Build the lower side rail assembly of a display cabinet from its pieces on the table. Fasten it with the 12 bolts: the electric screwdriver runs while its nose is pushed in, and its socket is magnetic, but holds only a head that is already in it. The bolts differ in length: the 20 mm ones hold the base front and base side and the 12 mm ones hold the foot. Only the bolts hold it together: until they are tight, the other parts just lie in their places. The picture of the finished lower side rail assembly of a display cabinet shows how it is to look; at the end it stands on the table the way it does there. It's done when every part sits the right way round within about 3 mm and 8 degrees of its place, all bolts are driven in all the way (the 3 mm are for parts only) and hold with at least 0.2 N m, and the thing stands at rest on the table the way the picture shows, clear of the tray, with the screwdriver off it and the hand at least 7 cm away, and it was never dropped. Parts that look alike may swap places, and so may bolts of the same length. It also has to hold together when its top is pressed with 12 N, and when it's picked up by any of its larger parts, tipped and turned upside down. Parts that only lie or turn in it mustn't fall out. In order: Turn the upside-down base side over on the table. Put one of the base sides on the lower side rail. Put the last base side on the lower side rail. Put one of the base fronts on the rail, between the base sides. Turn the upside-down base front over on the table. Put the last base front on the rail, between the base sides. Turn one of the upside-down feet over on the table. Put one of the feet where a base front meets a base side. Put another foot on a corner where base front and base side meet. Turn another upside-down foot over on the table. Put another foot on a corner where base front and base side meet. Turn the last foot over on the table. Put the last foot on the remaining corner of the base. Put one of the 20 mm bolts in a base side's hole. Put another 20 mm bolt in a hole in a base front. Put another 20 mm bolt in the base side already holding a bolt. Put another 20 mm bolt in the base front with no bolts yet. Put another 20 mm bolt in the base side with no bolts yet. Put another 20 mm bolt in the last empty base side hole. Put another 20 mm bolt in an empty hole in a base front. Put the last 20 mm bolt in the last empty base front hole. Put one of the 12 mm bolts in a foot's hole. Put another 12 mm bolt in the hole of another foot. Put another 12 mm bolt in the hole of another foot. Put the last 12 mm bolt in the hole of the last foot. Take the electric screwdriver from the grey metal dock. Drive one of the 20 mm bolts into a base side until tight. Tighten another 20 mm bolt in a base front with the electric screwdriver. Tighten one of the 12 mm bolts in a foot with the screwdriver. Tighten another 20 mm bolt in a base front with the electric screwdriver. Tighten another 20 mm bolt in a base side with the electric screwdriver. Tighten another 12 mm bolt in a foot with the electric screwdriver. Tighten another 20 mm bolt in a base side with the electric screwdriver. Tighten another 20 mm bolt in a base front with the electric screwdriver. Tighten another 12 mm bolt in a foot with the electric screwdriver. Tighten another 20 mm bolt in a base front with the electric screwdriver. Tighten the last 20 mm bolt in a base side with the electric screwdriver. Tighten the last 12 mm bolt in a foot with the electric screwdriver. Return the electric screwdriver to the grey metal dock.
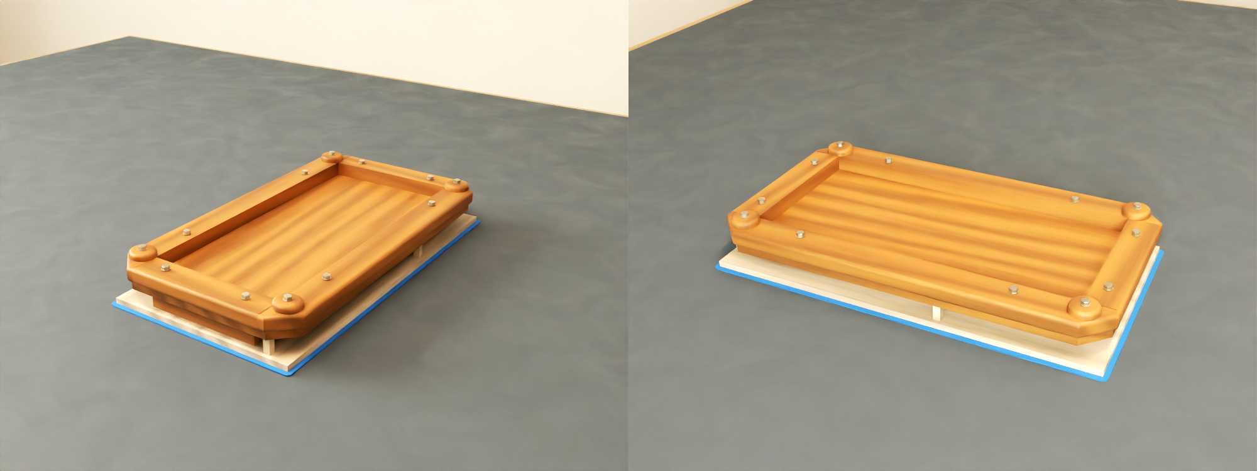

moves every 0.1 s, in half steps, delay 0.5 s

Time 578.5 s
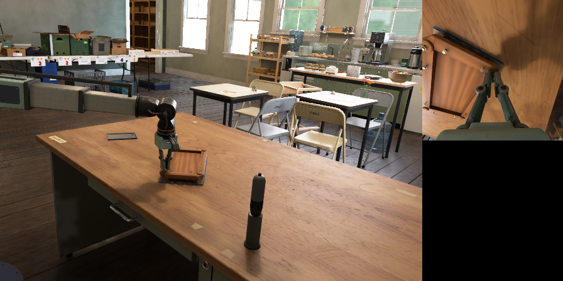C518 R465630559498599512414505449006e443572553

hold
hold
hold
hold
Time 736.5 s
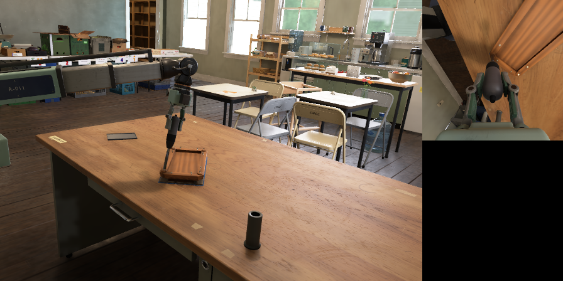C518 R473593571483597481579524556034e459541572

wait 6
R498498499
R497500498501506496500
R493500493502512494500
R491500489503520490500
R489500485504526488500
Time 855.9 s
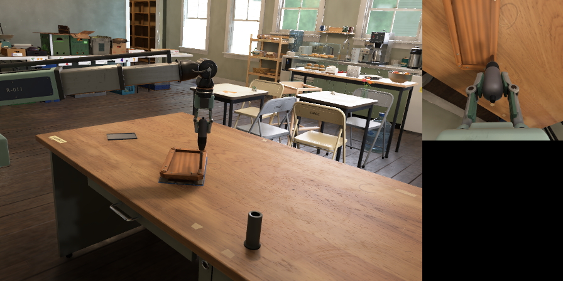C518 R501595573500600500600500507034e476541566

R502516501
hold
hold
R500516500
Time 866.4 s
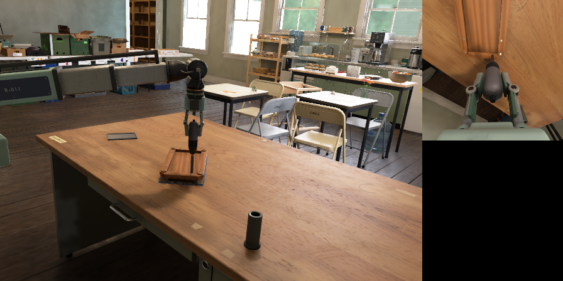C518 R493594559500600500600500507034e468540554

hold
hold
hold
R500516500
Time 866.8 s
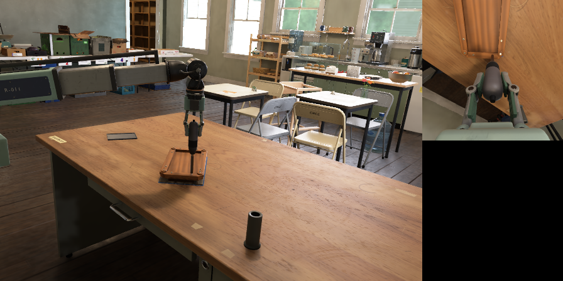C518 R493594559500600500600500507034e468541554

R500518500
hold
hold
hold
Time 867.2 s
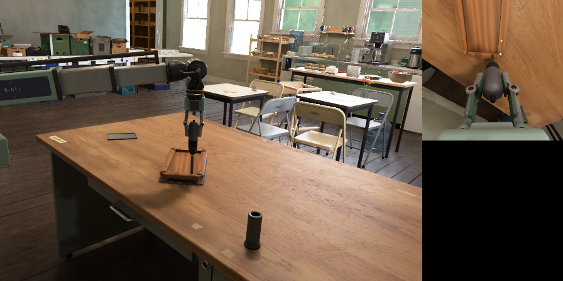C518 R493594559500600500600500507034e468541554

hold
hold
hold
hold
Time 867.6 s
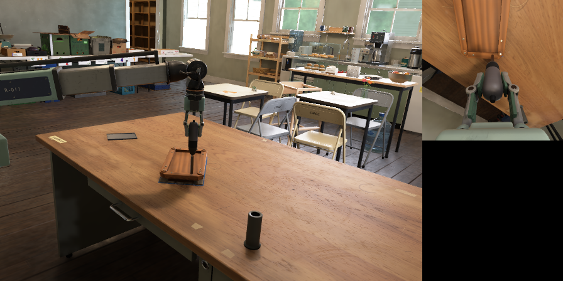C518 R493594559500600500600500507034e468541554

R500518500
hold
hold
hold
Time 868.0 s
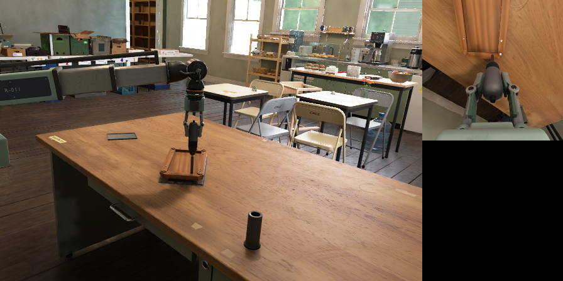C518 R493595559500600500600500507034e468541554

hold
hold
hold
R502518501
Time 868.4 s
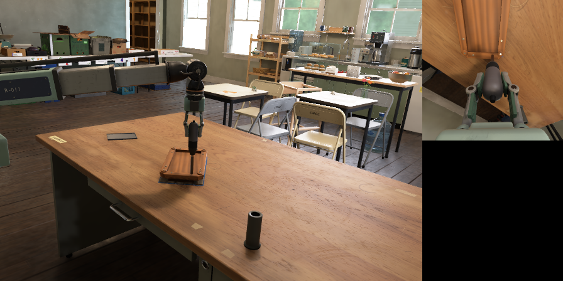C518 R493595559500600500600500507034e468541554

hold
hold
hold
hold
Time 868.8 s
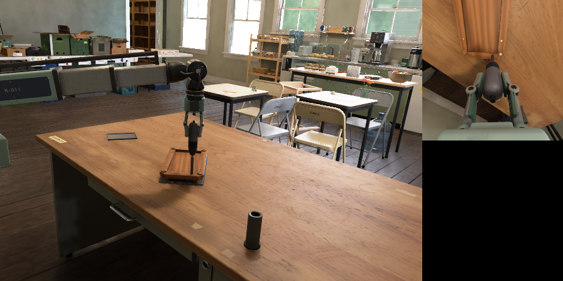C518 R493595559500600500600500507034e468541554

hold
R500518500
hold
hold
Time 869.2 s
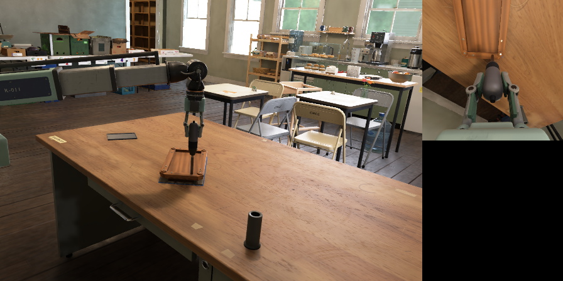C518 R493595559500600499600500507034e468542554

hold
hold
hold
hold
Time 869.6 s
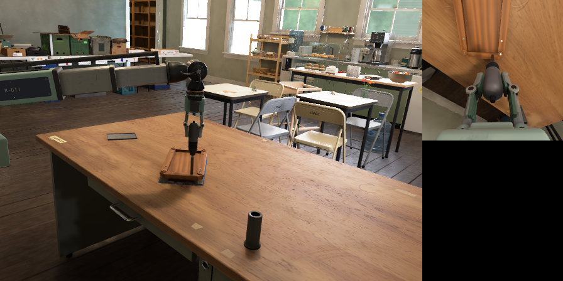C518 R493595559500600499600500507034e468542554

hold
hold
hold
hold
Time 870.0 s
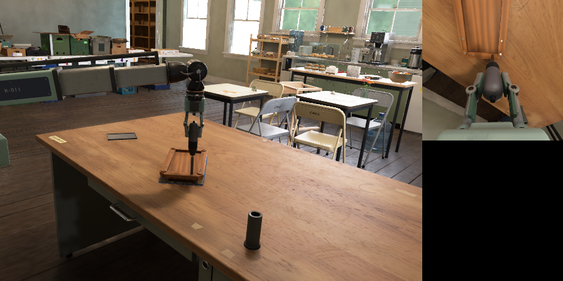C518 R493595559500600500600500507034e468542554

hold
hold
hold
hold
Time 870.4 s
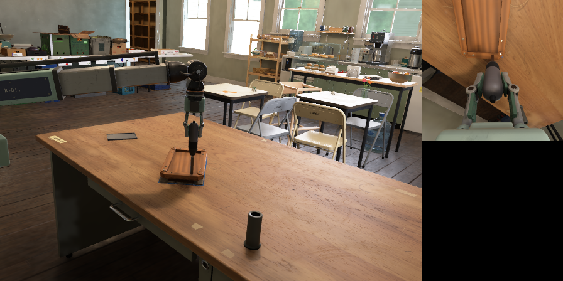C518 R493595559500600500600500507034e468542554

R500516500
R500514500
R500508500
R500500500
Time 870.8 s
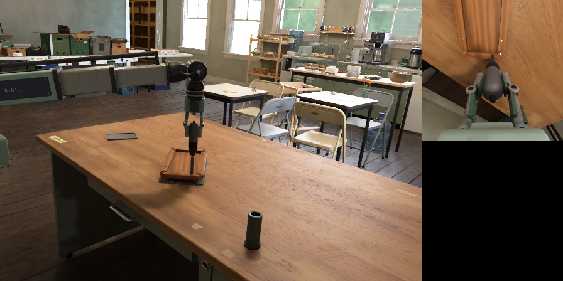C518 R493595559500600500600500507034e468542554

R500490500
R500482500
R500478500
R498472499
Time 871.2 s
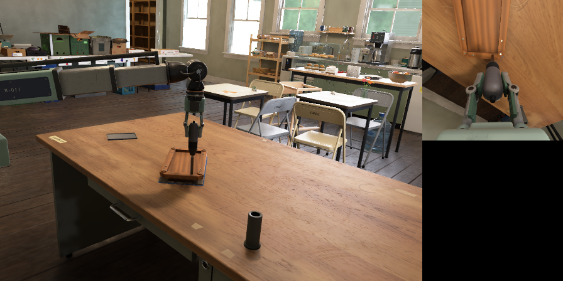C518 R493595559500600500600500507034e468541554

R498468499
R502470501
R513464502
R528458502
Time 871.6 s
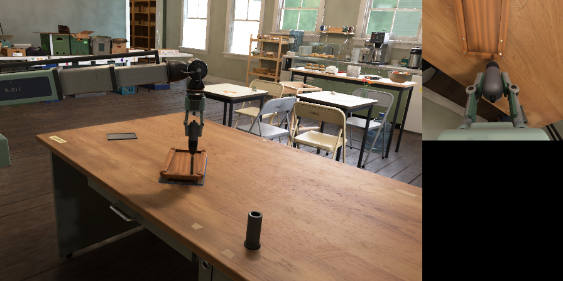C518 R493593559500600499600500507034e468540554

R540456502
R545458502
R536466501
hold
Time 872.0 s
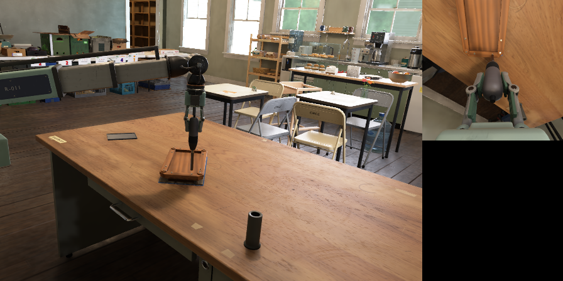C518 R493588559500600499600500507034e468536554

hold
hold
hold
hold
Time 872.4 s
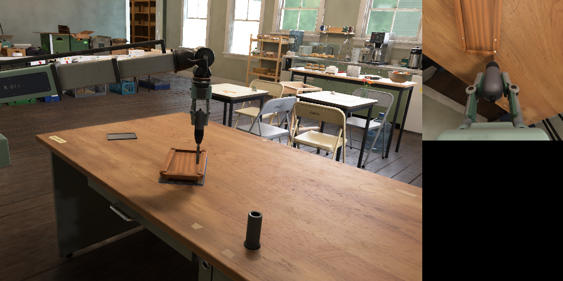C518 R500582560500600499600501507034e475530554

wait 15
R500500503
R500502507497500500500
R498510520490500500500
R496520537480500498500
R495530553471500496500
R495536563466500496500
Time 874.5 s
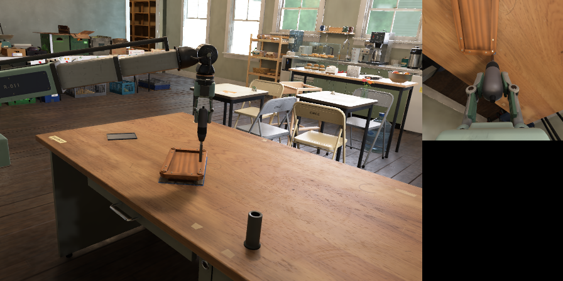C518 R501581560500600499600500507034e476529554

R494536560468500497500
R494536550472500498500
R496530534480500498500
R497522518
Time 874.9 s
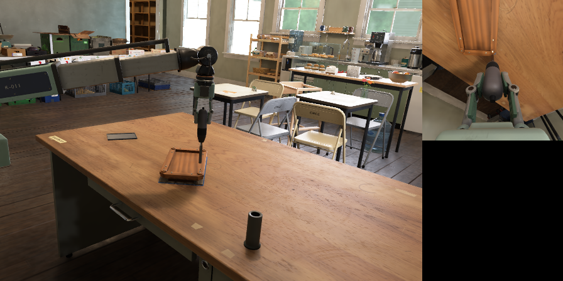C518 R500584564500600491600500507034e475532563

hold
R499506502
hold
hold
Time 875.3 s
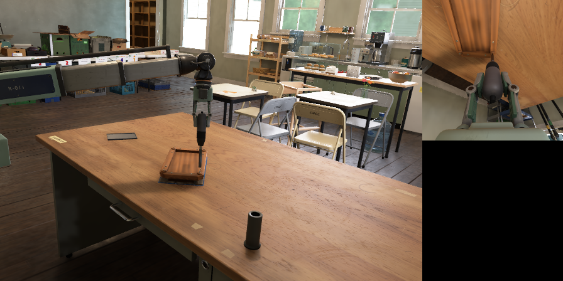C518 R499591573502596474600500506034e474538578

hold
hold
hold
hold
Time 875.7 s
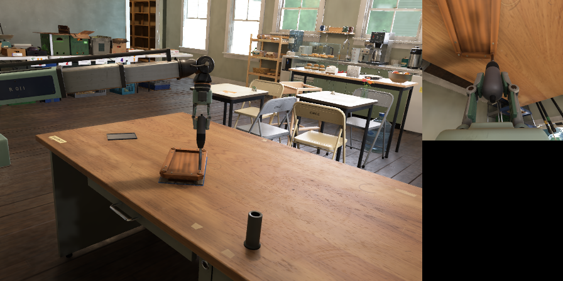C518 R499592574502596473600500506034e474540580

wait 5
R501496498
hold
R502498497
R501502498
R501504498
R501504498
hold
R498502499
hold
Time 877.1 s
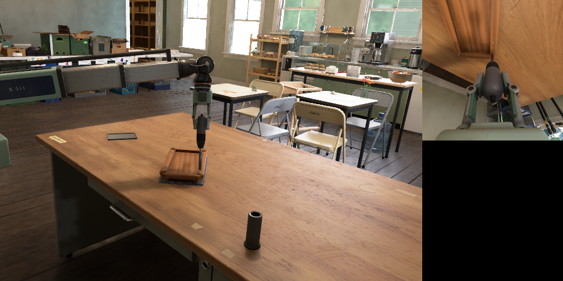C518 R500592573502596473600500506034e474540580

hold
hold
hold
R501502498
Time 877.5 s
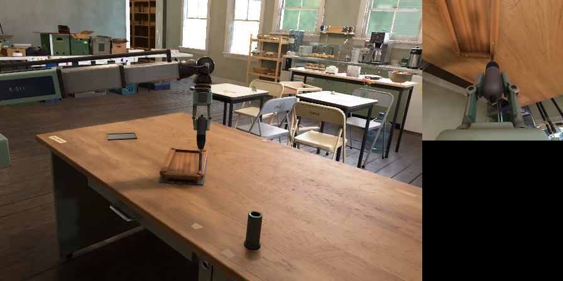C518 R500593573502596473600500506034e474541580

hold
hold
hold
hold
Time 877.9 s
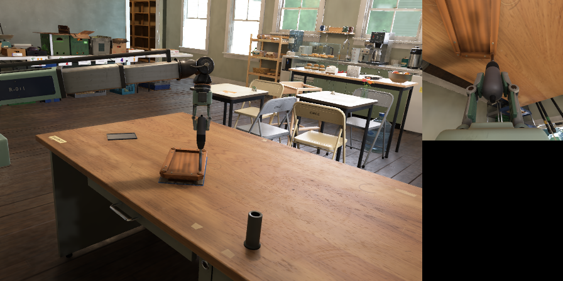C518 R500593573503596473600499507034e474541580

hold
hold
hold
hold
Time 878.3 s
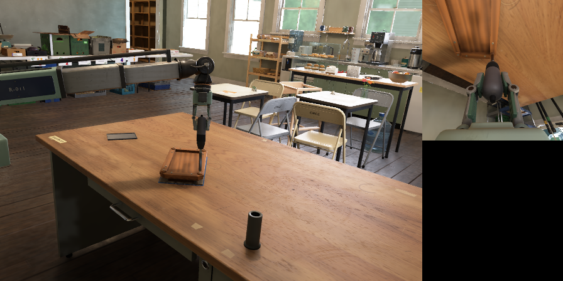C518 R500593573502596473600499507034e474541580

hold
hold
hold
R500502500498490503500
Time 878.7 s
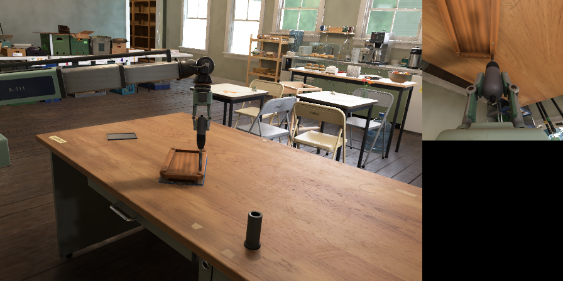C518 R500593573502596473600499507034e474541580

R500502500498474506500
R500502500497462510500
R501502498498454513500
R501502498498452513500
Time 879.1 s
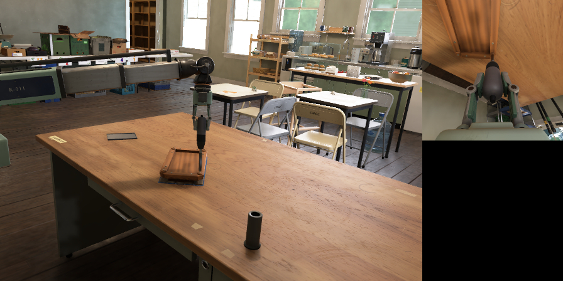C518 R500593573502596473600499507034e474541580

R502502501500452514500
R502502501501452513500
R502502501501452513500
R502502501500462510500
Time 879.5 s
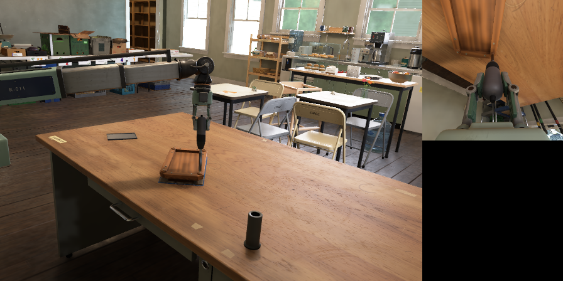C518 R499593574502596472598503520034e474541580

hold
hold
hold
hold
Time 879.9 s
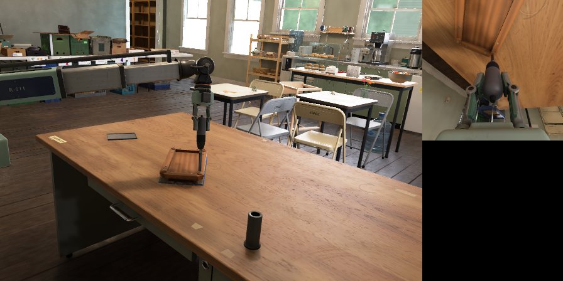C518 R499593574502596471587512548034e474541580

hold
hold
hold
hold
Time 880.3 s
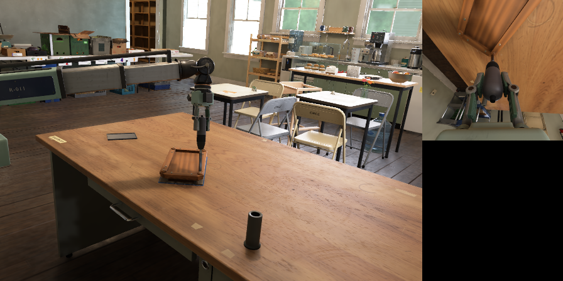C518 R499593574502595470582515556034e474542581

hold
hold
hold
hold
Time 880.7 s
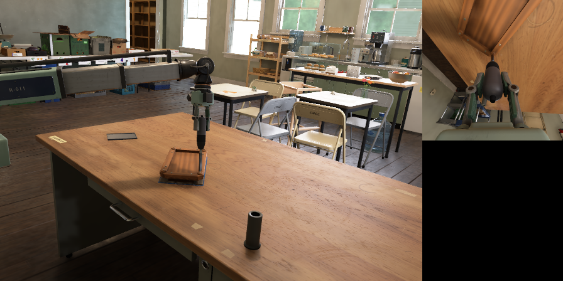C518 R499593574502595470582515556034e474542581

hold
hold
hold
R500500500504504498500
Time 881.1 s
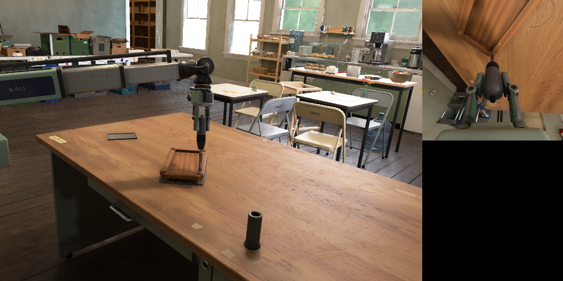C518 R499593574502596470582515556034e474542581

R499500502503514495500
R497502500505526493500
R497502500504532491500
R497502500503536490500
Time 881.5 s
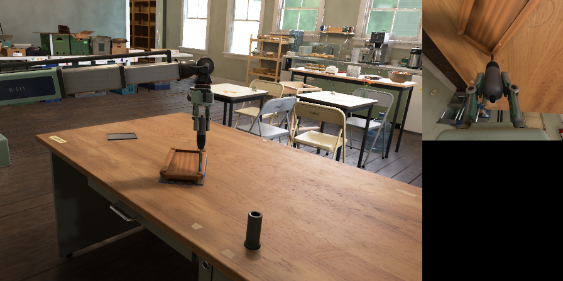C518 R499593574502596470582515556034e474542581

R499502502503538490500
R502502501503538490500
R504502501503538490500
R504500501503538490500
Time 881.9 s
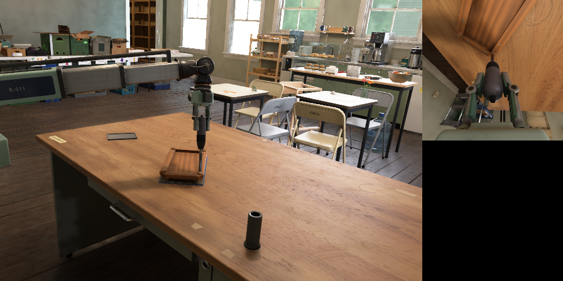C518 R499593574503596471586512549034e474541580

R506500499504538488500
R506500499504536488500
R506500499504536488500
R504500498502536487500
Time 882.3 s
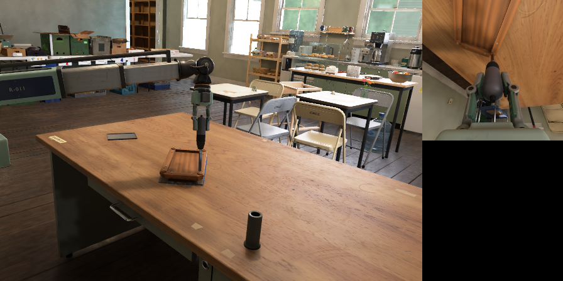C518 R499593574502596471595507530034e474541581

R504500498502536487500
R502500497502536487500
R501498498502538487500
R500500497502538487500
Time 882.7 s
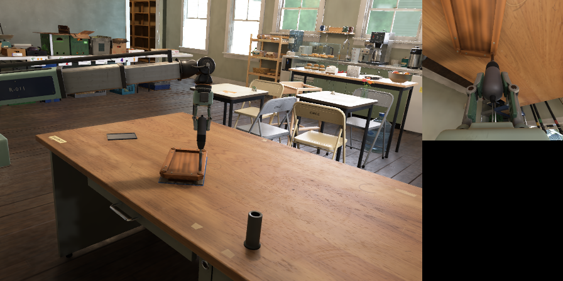C518 R500593573502596472600500507034e475541580

R498498499501536488500
R498498499501532488500
hold
hold
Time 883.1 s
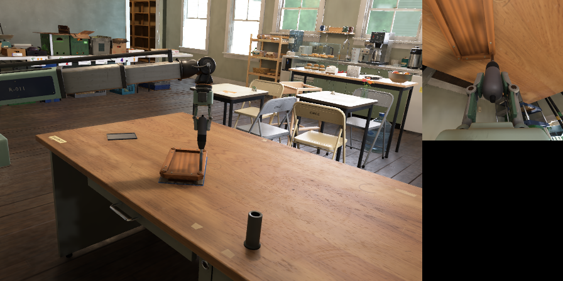C518 R501593573501596472599495489034e475541580

R500498500500504497500
hold
hold
hold
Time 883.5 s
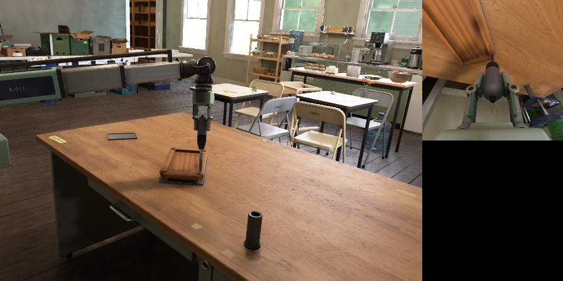C518 R500593572502596473594489468034e475541579

hold
hold
hold
hold
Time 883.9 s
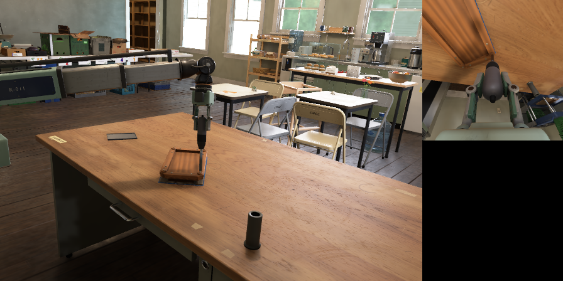C518 R500593572502596473594489467034e475541579

R500500500499492502500
R498500499499478504500
R497500500499464509500
R496498499499456512500
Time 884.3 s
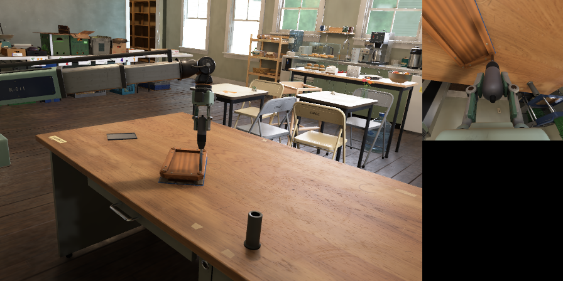C518 R500593572502596473594489467034e475541579

R497498500500452514500
R500498500500452514500
R500500500498452516500
R502500501497452515500
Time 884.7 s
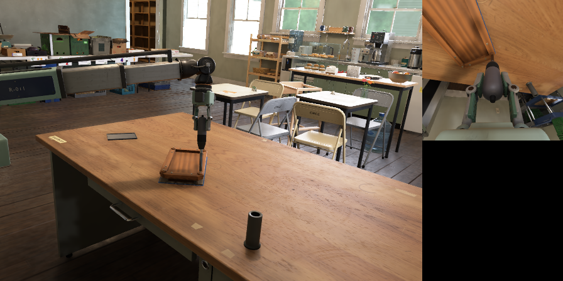C518 R500593572502596472596490473034e474541579

R502500501498452513500
R502500501500452514500
R502500501500452514500
R500500503500452514500
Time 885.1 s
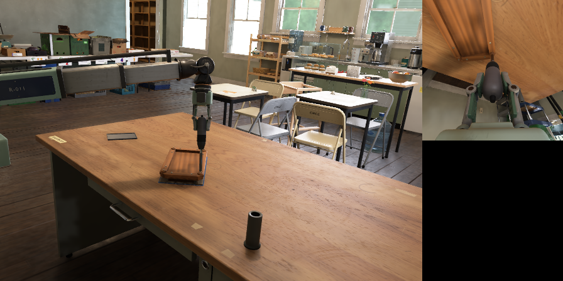C518 R500593573503596473600497498034e474541579

R498500503500452514500
R495500504500452514500
R496500502499460512500
R496502502
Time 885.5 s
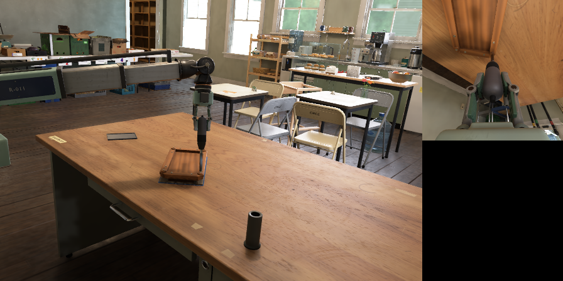C518 R500593573503596472597505525034e474541580

R497502500501488506500
hold
hold
hold
